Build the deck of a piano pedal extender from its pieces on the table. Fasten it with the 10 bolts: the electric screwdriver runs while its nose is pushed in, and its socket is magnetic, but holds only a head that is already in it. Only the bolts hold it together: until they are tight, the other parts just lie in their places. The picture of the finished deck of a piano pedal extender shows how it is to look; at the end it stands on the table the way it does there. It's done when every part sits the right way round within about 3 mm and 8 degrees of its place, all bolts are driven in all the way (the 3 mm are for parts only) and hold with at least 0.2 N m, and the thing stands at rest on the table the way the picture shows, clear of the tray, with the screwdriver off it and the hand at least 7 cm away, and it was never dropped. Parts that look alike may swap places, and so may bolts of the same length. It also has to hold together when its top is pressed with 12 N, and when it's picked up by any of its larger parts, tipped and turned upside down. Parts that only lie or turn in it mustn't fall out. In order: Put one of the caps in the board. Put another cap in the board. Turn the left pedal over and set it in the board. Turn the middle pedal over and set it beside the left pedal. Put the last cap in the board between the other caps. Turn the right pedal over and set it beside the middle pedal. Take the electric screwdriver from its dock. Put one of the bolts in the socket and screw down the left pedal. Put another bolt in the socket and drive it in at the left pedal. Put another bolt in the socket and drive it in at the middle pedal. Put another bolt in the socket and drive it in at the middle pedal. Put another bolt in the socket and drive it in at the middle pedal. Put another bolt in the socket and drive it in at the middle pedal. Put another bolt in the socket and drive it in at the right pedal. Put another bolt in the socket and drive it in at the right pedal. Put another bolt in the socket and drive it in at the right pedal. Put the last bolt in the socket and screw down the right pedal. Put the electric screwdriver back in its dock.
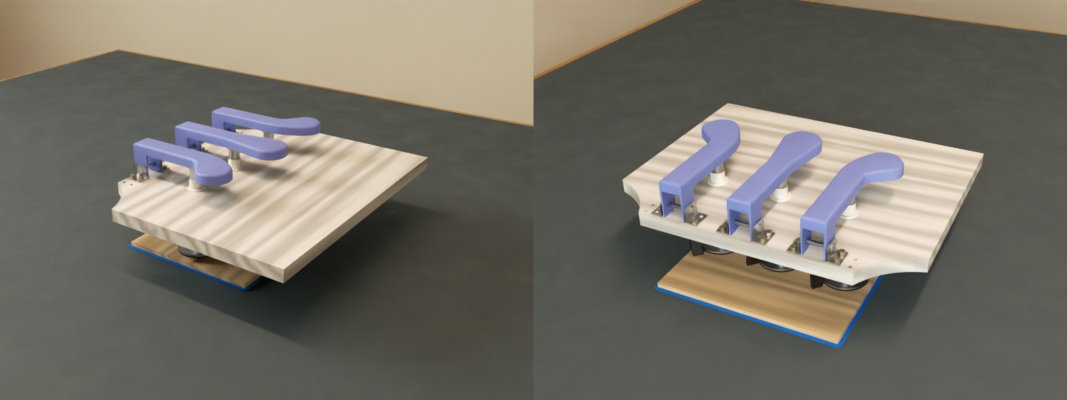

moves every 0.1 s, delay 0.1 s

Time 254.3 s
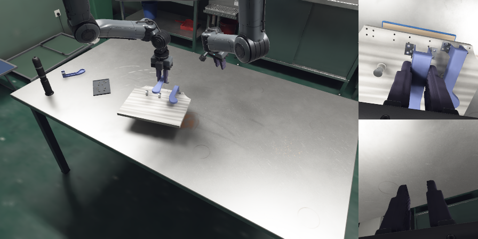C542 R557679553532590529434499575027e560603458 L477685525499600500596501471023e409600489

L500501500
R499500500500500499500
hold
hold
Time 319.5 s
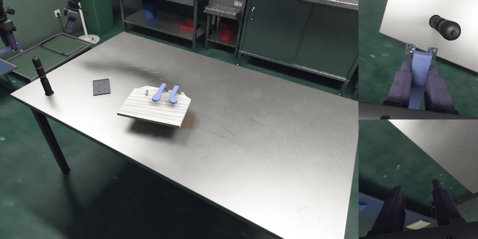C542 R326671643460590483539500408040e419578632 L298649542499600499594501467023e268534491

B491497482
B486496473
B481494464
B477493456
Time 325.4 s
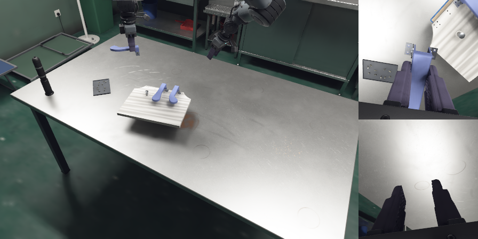C542 R542670564468590529433499426040e572578476 L443653545499600500531500405023e383539553

L524530481501464500500
L525530481501464500500
L525530481500463500500
L524530482500464500500
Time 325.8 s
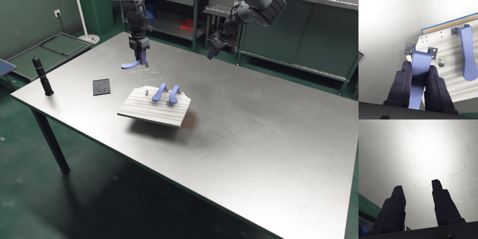C542 R543670564468590529433499426040e572578476 L453667537499600500577501436023e391556547

L520529485500471500500
L515529489500480500500
L508527495500490500500
L502523498500497500500
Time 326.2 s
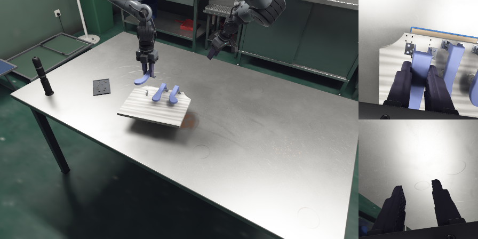C542 R543670564468590529433499426040e572578476 L461682530499600499596501471023e401571537

L500513500
hold
hold
hold
hold
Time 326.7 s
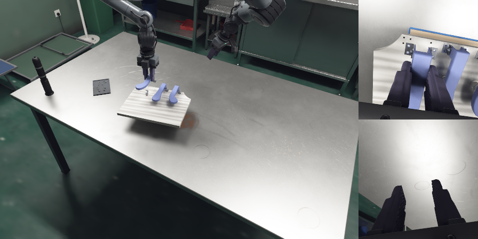C542 R542670564467590529433499426040e572578476 L461685530499600499596501471023e401573536

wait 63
L500500500
L500507500
L500516499
L500519499
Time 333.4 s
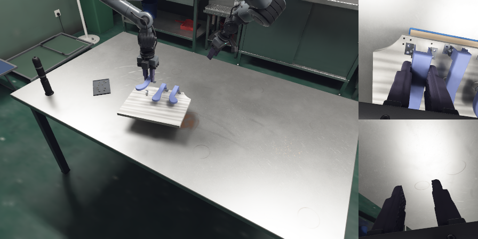C542 R542670564467590529433499426040e572578476 L461687530499600499596501471023e402573535

L501515500
L500512501
L500510500
L500506500
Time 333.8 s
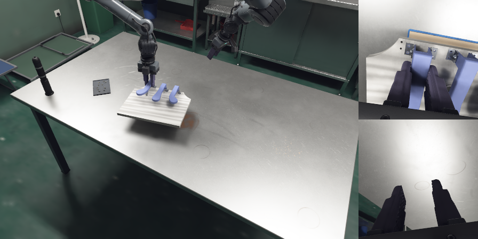C542 R543670564468590529433499426040e572578476 L461694530499600499596501471023e404577532

L500502500
L500501501
L500501500
hold
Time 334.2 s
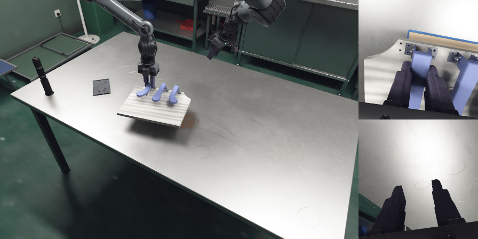C542 R542670564467590529433499426040e572578476 L461696530499600499596501471023e405578530

L500501500
hold
hold
hold
L499501500
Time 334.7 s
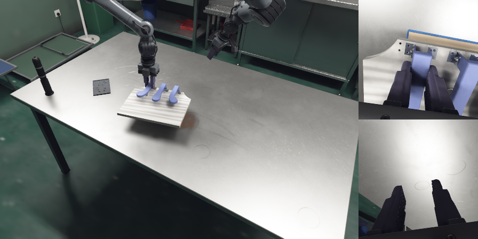C542 R542670564467590529433499426040e572578476 L461696530499600499596500471023e405578530

hold
hold
L500502500
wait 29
L500502500500500500515
hold
hold
hold
hold
L500501500
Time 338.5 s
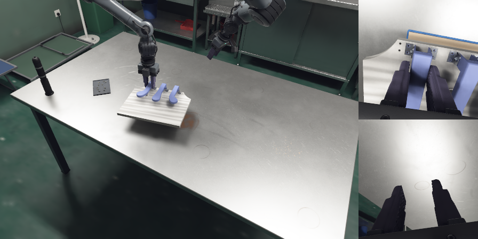C542 R542670564467590529433499426040e572578476 L461697530499600499596500471038e405578530

hold
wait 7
L500498500
L500489500
L500478501
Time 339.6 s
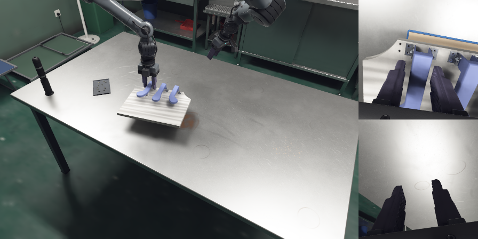C542 R543670564467590529433499426040e572578476 L461696530499600499596500471038e404577531

L501471505e494484516
L502468509
L504472511
L503480510
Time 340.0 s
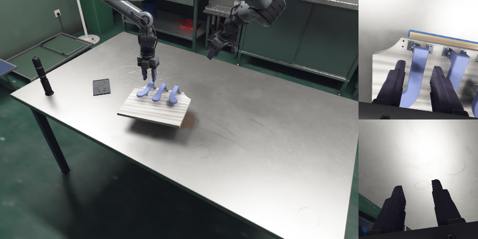C542 R543670564467590529433499426040e572578476 L461683533500600500596500471038e402570538

L502490505
hold
hold
hold
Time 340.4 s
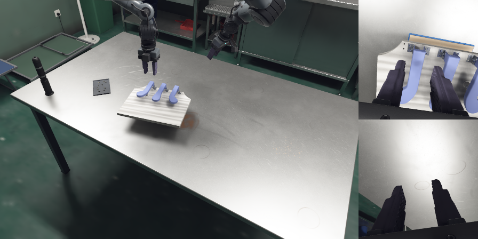C542 R542670564467590529433499426040e572578476 L462679535499600499596500471038e401569539

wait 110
R498500502501500500500
R492500506502501500500
R484500512504502500500e490511498
R478499518506503499500e483517496
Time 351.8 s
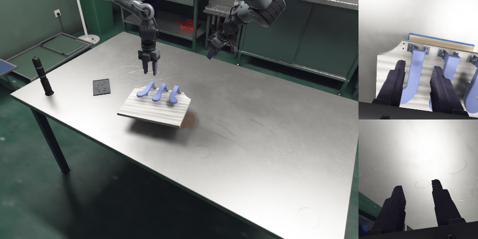C542 R540670566468589531432501427040e570580476 L462679535499600499596500471038e402569539

R473498522508505499500e478521494
R471495525509508499500e474524492
R471493525508511499500e469526490
R474490523507514499500e464526488
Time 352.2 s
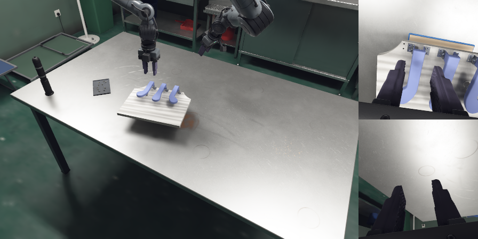C542 R528668576473586544425510434040e558590473 L462679535499600499596500471038e402569539

R478489519506516499500e460525486
R485489512503518499500e456524484
R491491504500520500500e454521483
R496493495497521501500e453518483
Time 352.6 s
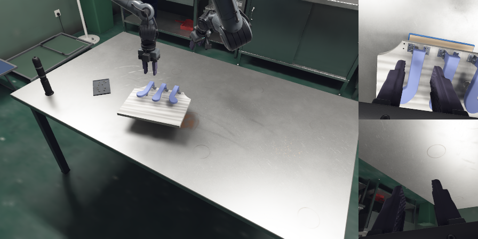C542 R520663582486583554411514456040e540601466 L462679535499600499596500471038e402569539

R501496487494521502500e454514483
R503500481492521503500e457510484
R502502477491519504500e461506486
R501503475490516504500e465503488
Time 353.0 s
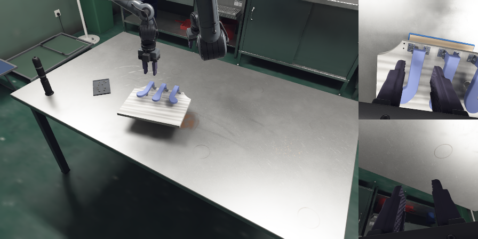C542 R521662577498587550402508481040e525605461 L462679535499600499596500471038e402569539

R501504476491513504500e472502490
R500504479493510503500e479501492
R500502485495507502500
R499501493497504502500
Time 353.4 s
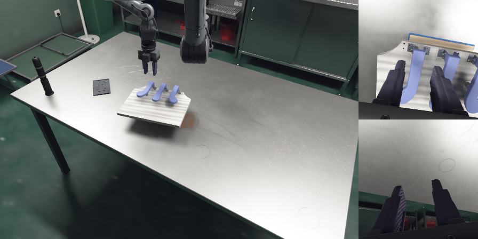C542 R521664567501593538400501501040e511606456 L462679535499600499596500471038e402569539

R500501498
hold
hold
hold
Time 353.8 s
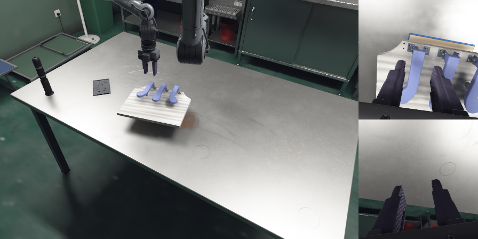C542 R521664565501594535400499504040e509606456 L462679535499600499596500471038e402569539

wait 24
R500499500 L500499500
R500494500e501494499 L500495500e500495500
R500487500e501486499 L500487500e501487500
R500482500e500481500 L500482500e501481499
R500483500e500482500 L500483500e501482499
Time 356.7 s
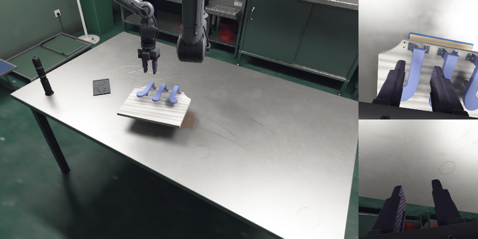C542 R521661565501594535400499504040e509603456 L462676535499600499596500471038e401566539

R500489500 L500488500
hold
hold
R500499500
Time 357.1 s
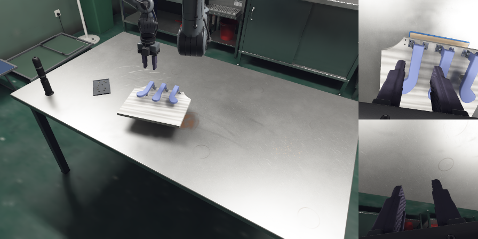C542 R521656565501594535400499504040e509598456 L462671535499600499596500471038e401561539

hold
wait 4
B500501500
B501505500
B503513500
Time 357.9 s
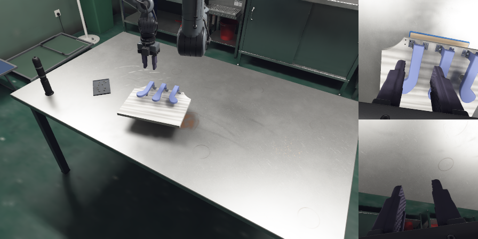C542 R521656565501594535400499504040e508598456 L462671535499600499596500471038e401561539

B505522500
B506530500
B508537500
B509544500
